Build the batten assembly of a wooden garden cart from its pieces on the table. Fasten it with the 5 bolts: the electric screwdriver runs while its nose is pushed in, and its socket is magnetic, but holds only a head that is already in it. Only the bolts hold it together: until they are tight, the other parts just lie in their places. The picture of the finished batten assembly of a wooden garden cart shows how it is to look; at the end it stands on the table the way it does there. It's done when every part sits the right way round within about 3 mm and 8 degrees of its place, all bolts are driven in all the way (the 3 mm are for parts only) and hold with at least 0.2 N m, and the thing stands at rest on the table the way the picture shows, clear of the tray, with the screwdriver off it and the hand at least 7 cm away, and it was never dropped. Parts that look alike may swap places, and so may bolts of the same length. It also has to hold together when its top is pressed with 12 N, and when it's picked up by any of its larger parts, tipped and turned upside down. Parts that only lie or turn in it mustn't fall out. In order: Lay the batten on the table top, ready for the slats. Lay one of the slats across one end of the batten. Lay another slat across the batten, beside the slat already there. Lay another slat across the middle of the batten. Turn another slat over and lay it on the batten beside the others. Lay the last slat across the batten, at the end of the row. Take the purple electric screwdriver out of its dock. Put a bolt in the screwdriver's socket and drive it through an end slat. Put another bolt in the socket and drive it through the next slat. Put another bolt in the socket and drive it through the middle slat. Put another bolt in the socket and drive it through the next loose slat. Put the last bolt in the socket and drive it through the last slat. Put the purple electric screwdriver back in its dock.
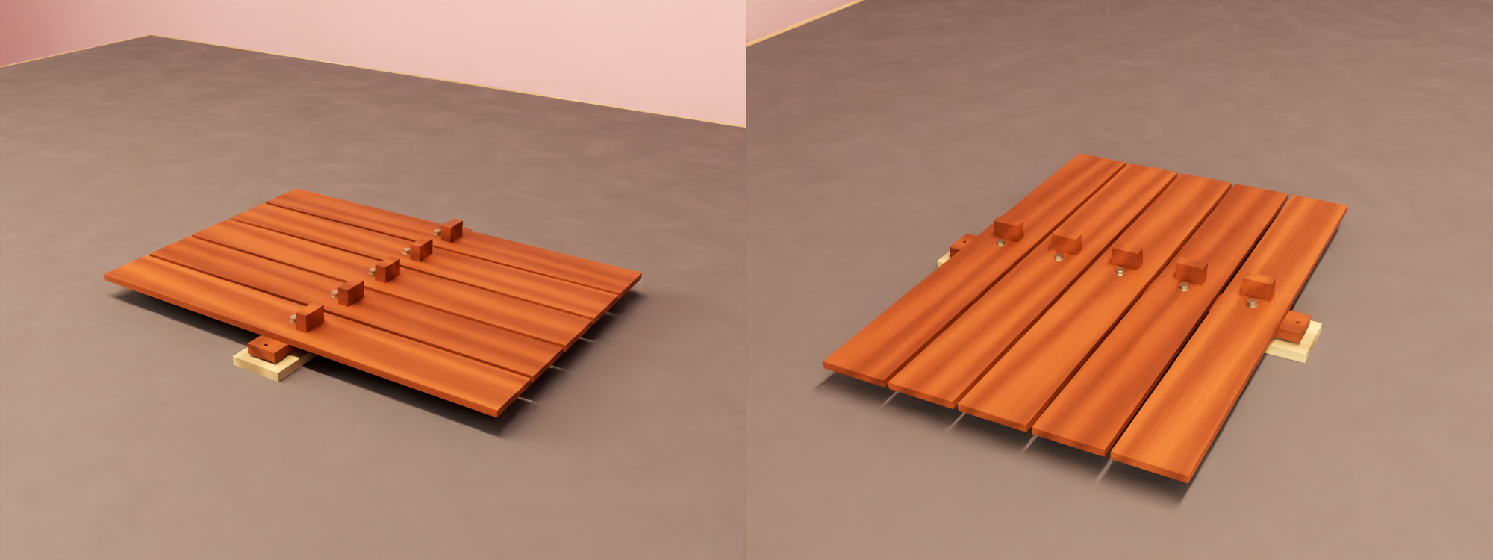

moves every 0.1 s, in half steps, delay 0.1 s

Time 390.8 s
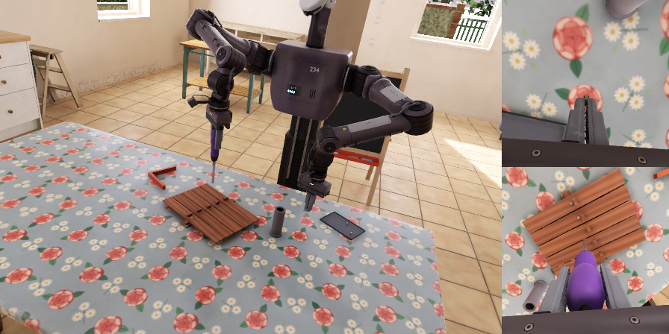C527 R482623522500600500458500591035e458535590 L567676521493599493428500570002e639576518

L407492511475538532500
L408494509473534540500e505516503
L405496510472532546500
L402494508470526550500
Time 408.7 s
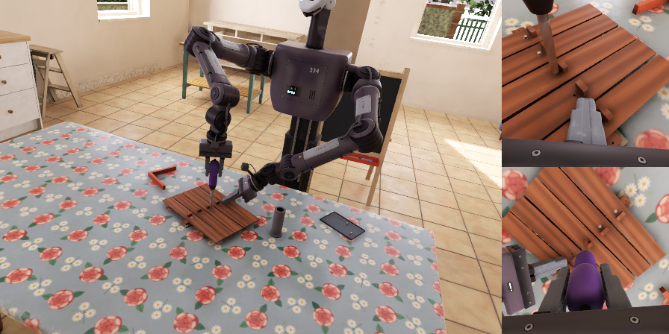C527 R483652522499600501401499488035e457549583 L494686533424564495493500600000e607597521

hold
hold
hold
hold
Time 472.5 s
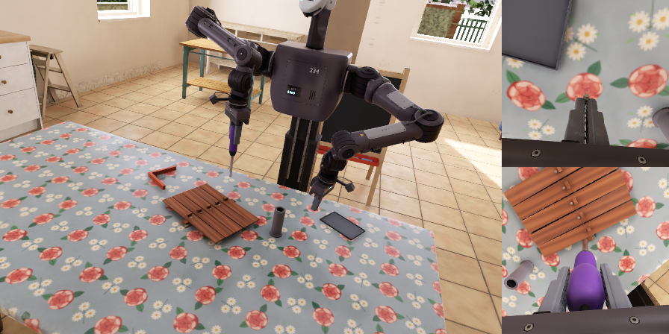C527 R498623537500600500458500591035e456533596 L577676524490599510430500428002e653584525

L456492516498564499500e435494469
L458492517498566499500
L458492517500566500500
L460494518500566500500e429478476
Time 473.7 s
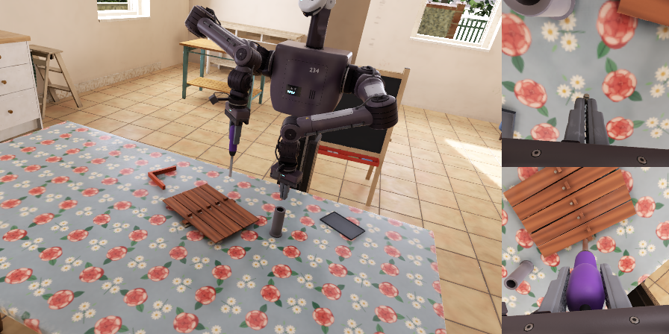C527 R497623537500600500458500591035e456533595 L547673531505600506430499572002e609573515

Re504500496 L464496509485558521500e496490500
L464496509483554529500
L463498506484550537500
L462500508484548541500
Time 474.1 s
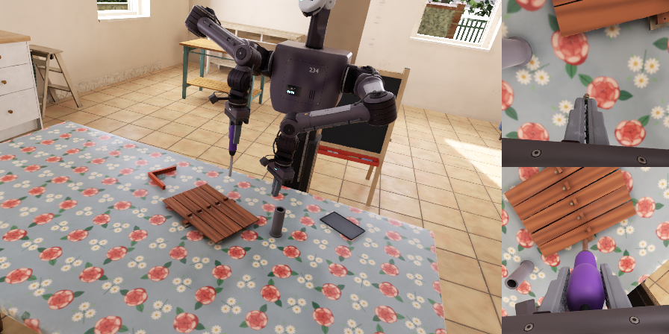C527 R497623538500600500458500591035e456533596 L539672532486599496462498592002e612571514

L461498507486542545500
L460498509489536548500
L456498511490526555500
L451496513492516561500
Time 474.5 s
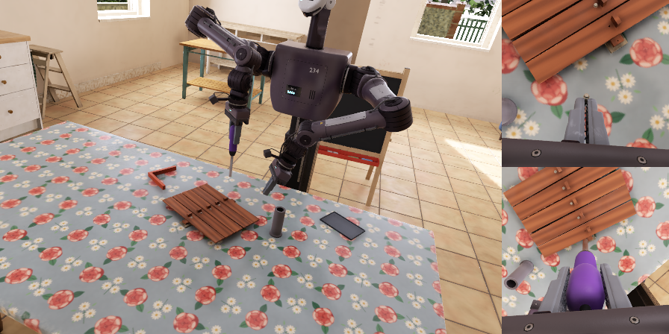C527 R497623537500600500458500591035e456533596 L528672535446584496491499600002e627576515

L446496513493508566500
L443496511495502567500
L445496508497498563500
L445496508495498558500
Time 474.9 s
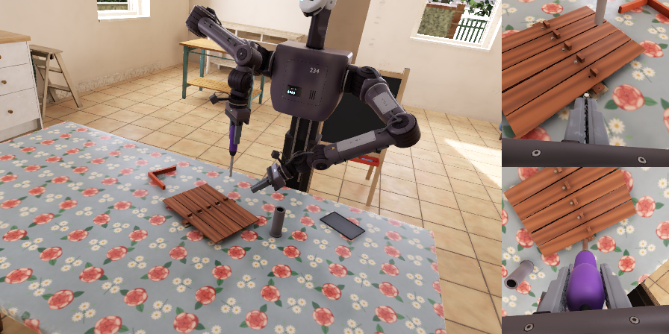C527 R498623537500600500458500591035e456533596 L516672537416554495494499600002e635592520

L443494507495498545500
L443494502498500530500
L444496501500500518500
L452498502e454516502
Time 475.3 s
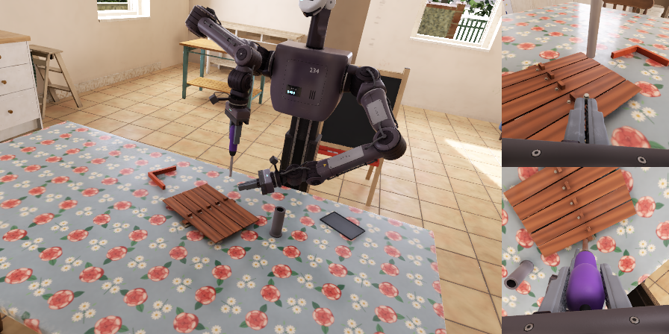C527 R497623537500600500458500591035e456533596 L502671537405531494493500600002e627604524

L465498503
L479500501
L491500500
hold
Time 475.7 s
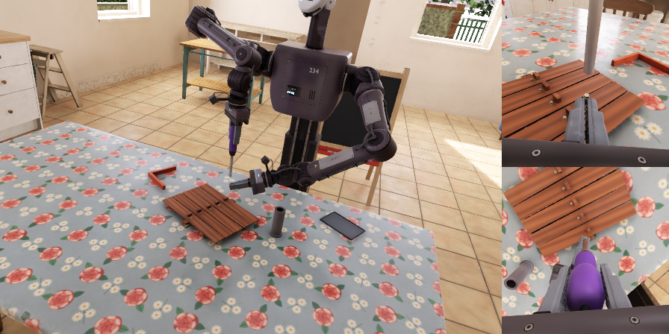C527 R497623537500600500458500591035e456533596 L497671537405531494493500600002e622605524

hold
L504498502
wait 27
R501504503
R502518501
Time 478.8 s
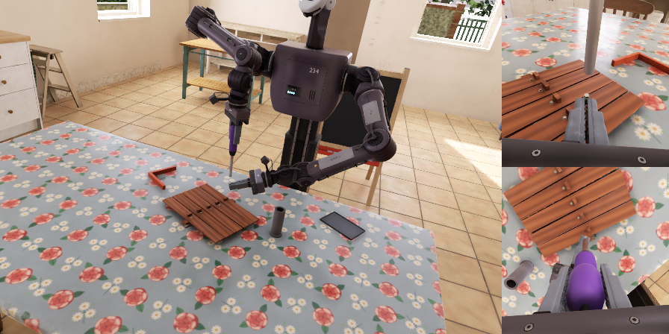C527 R497624537500600500458500591035e456533595 L498671537405532494493500600002e622605524

R502528501
R501526503
R502518505
R503510504
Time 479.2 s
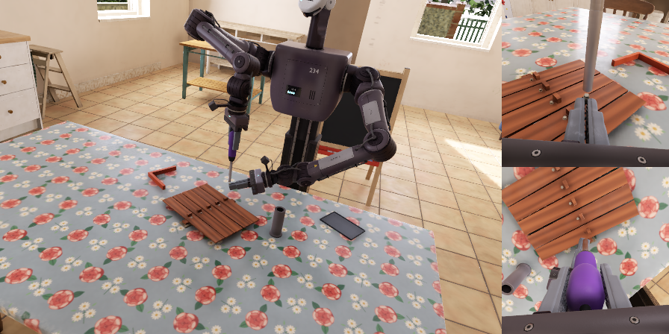C527 R497630538500600500458500591035e455536594 L498671537405532494493500600002e622605524

R504504502
R504500502
R503500504500494500500
R501500503500484500500
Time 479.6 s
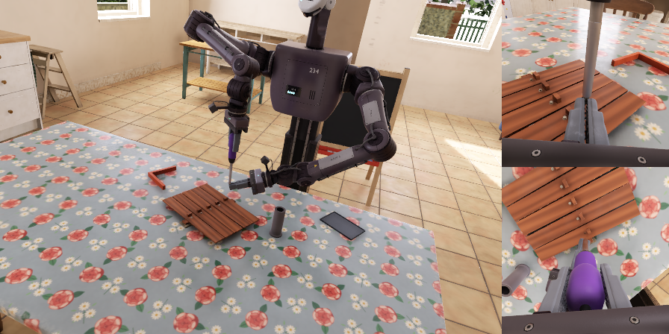C527 R498631538500600500455500589035e455536594 L498671537405532494493500600002e622605524

R500498504500474500500
R499496502502468501500e509490496
R500498500502466501500
R503496499501464503500
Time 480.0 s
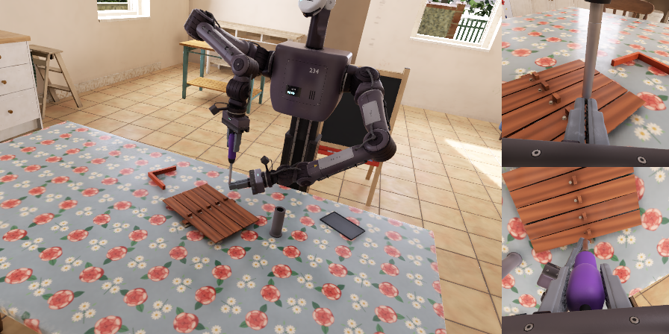C527 R497631538500600501434500575035e456535594 L497671537405532494493500600001e622605524

R503496499499462502500 L502496501
R502498501499462502500
R504498502499464502500
R504496502499464502500
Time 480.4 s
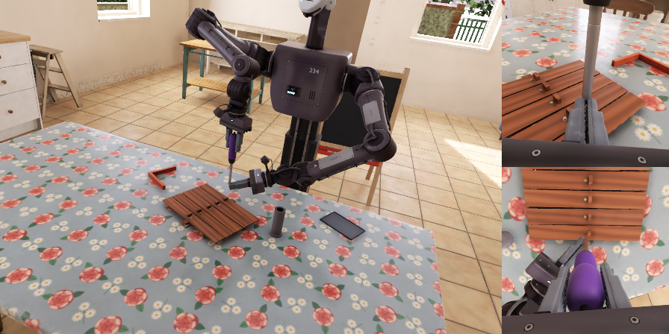C527 R498631537499600501415499553035e457534593 L497671537405532494493500600002e622605524

R504496502500464500500e508490497
R503496504498462499500
R503496504498462499500
R503496504500464500500
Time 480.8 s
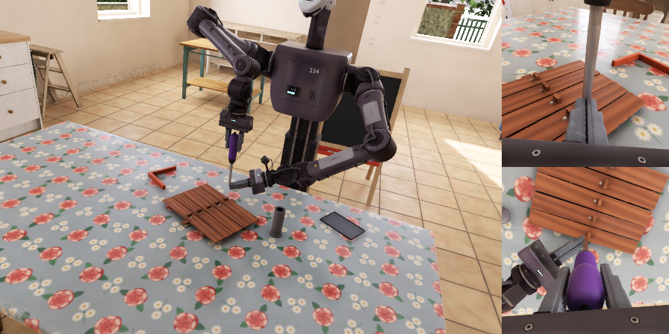C527 R498631538499600500404499526035e458532594 L498671537405531494493500600001e622605524

R503496504500464500500
R504496502500462500500
R502496501500464500500e508490497
R502496501500464500500
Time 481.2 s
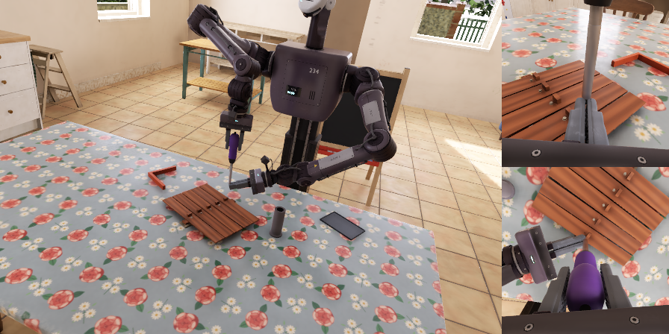C527 R498631538499600500400499498035e459531594 L498671537405531494493500600001e622605524

R504498502500462500500e495510497
R503498504500462500500
R501498503499476497500
R501496503499500497500
